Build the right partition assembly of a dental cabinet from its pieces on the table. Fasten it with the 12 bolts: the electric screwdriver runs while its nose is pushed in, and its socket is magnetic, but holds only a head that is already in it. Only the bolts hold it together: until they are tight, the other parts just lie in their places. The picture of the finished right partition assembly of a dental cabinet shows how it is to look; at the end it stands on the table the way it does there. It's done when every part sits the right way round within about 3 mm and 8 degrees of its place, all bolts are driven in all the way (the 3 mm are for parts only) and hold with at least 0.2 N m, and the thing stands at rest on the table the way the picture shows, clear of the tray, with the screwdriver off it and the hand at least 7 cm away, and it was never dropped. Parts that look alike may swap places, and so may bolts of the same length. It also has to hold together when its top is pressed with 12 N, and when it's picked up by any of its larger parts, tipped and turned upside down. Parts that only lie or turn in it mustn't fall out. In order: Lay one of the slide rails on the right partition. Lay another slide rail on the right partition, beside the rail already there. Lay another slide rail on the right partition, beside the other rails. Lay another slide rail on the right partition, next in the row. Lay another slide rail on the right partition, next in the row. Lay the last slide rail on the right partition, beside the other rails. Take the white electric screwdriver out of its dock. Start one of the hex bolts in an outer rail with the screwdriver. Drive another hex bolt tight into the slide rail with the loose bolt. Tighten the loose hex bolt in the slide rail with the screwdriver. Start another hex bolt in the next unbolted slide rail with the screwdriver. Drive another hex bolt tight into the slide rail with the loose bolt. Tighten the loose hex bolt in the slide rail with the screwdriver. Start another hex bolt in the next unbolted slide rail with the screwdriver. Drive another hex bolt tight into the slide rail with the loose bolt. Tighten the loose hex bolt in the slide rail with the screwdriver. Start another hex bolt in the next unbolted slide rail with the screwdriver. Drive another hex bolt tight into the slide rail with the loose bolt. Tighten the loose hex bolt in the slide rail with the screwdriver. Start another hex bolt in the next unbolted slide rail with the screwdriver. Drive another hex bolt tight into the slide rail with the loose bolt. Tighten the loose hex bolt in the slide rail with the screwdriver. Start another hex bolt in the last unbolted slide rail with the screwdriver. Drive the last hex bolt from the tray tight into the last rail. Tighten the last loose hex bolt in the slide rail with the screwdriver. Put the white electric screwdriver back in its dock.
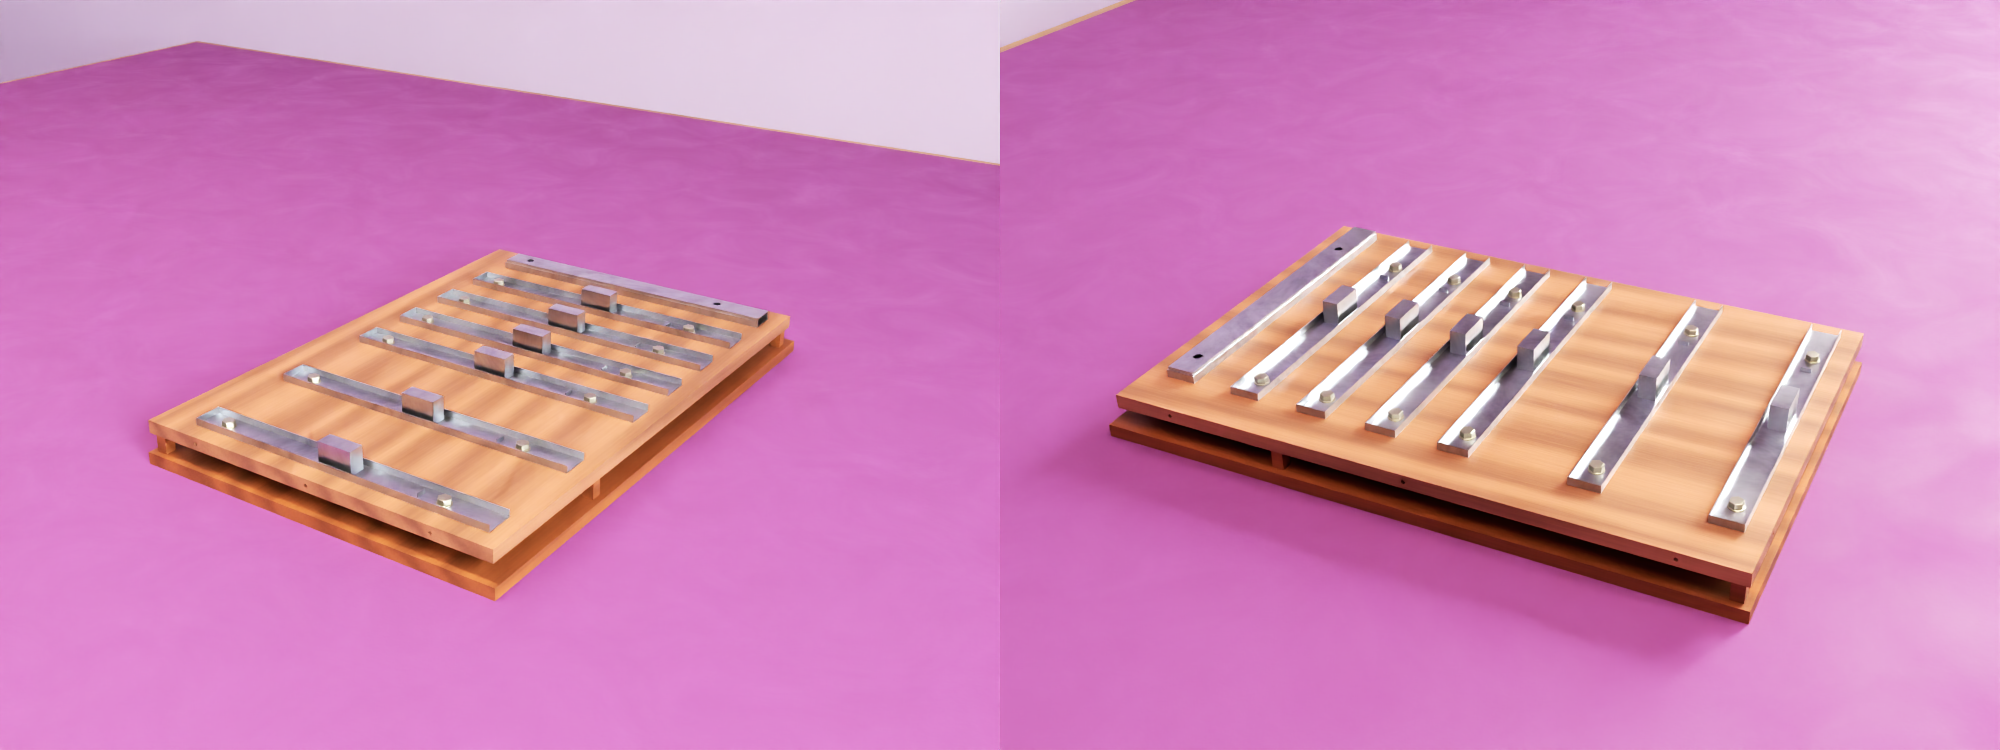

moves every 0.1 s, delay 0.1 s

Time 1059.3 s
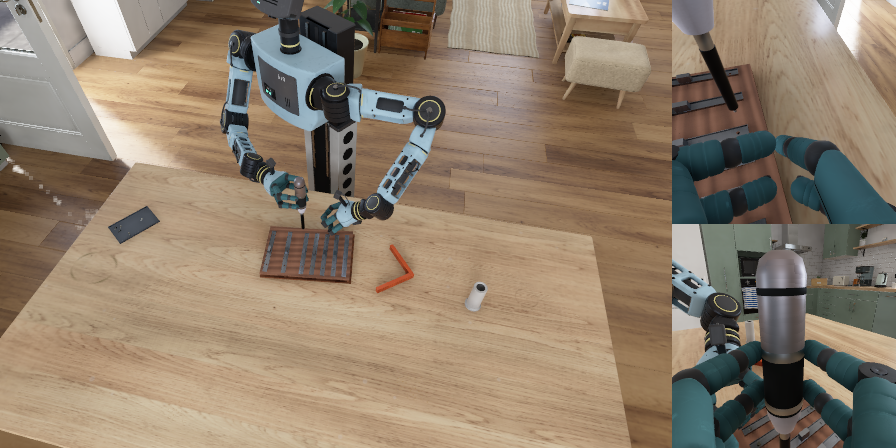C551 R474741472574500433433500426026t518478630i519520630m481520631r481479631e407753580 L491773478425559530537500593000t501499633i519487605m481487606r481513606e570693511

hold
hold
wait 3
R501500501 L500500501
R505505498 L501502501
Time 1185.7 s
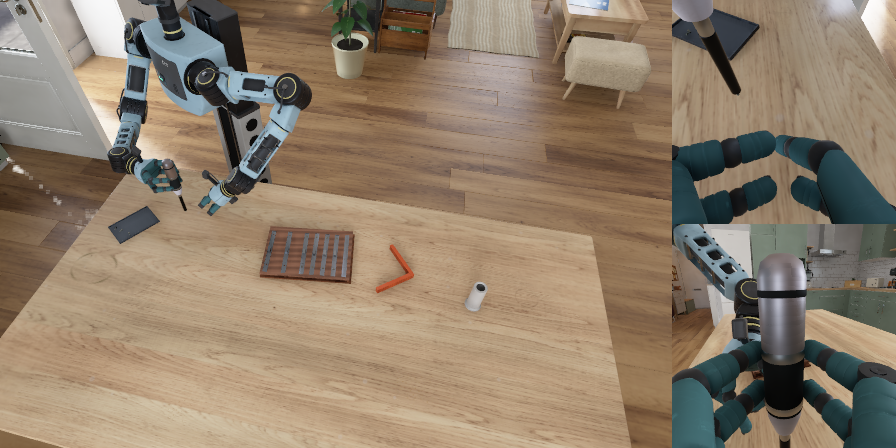C551 R372740493589499454454500411026t518478630i519520631m481521631r481479631e310747593 L392773497436572525536500593000t501499632i519487605m481487606r481513606e471683525

Ri499468483m499468484r499532484 B499501500
Ri499468483m499468484r499532484 B496506500
Ri499468483m499468484r499532484 B491514500
R503499501i499468483m499468484r499532484 B485523500
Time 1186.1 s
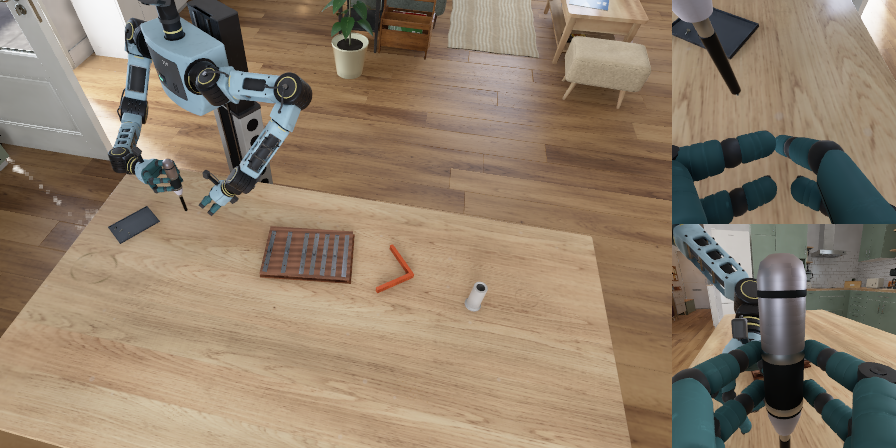C551 R373740492589499454454500411026t518478630i519520631m481521631r481479631e311747593 L394773497436572525537500593000t501499632i519487605m481487606r481513606e472683525

Ri499468483m499468484r499532484 B480531500
Ri499468483m499468484r499532484 L503500501 B475538500
Ri499468483m499468484r499532484 B471544500
Ri499468483m499468484r499532484 B467549500
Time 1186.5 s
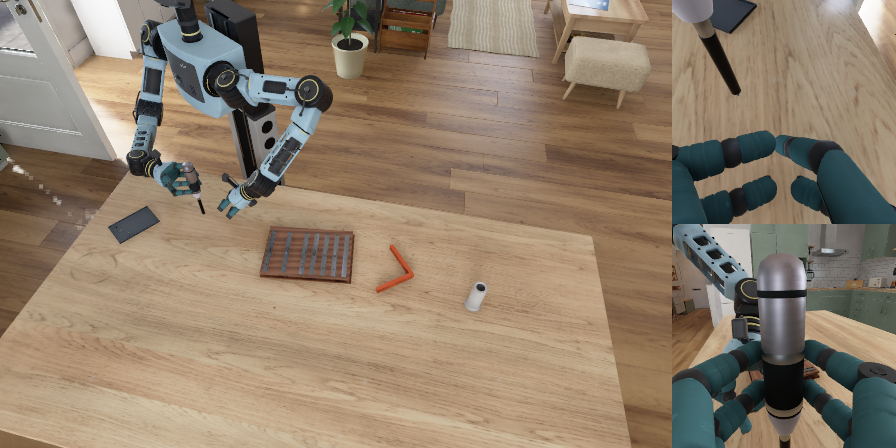C551 R391740488589499454454500411026t518478630i519520631m481521631r481479631e327747589 L411773493436572525536500593000t501499632i519487605m481487606r481513606e487683522

Ri499468483m499468484r499532484 B465552500
Ri499468483m499468484r499532484 B464554500
Ri499468483m499468484r499532484 B464555500
Ri499468483m499468484r499532484 B464555500
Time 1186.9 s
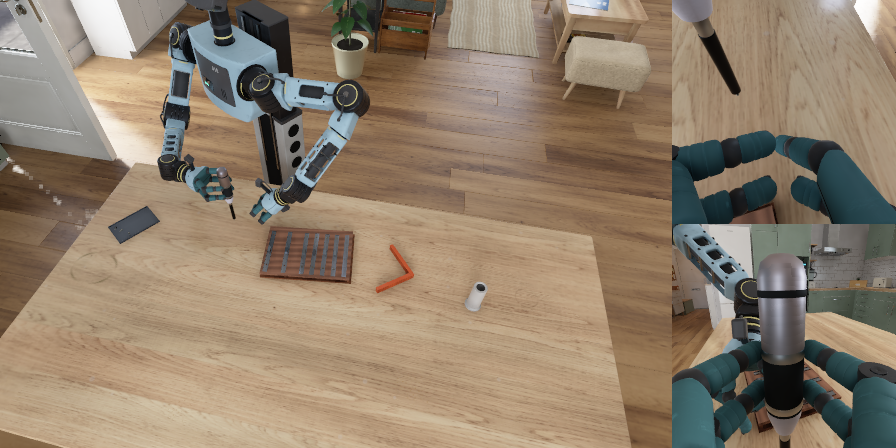C551 R419740482589499454454500411026t518478630i519520631m481521631r481479631e353747584 L439773487436572525536500593000t501499632i519487605m481487606r481513606e514683516

Ri499468483m499468484r499532484 B465552500
Ri499468483m499468484r499532484 B468548500
Ri499468483m499468484r499532484 B471544500
Ri499468483m499468484r499532484 B475538500
